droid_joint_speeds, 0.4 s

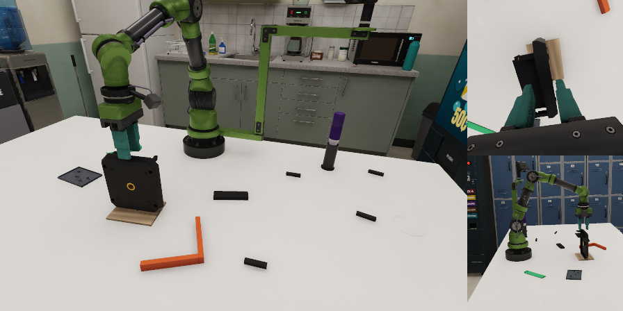R joints -6 17 -12 97 -19 78 56, 412 -30 188, 1 0 -100, 100 9 1, 34. Camera 877 353 468, -86 -22 -47, -26 96 3

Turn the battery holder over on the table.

[-0.35, -0.30, 0.16, 0.33, -0.07, -0.04, 0.43, 0.64]
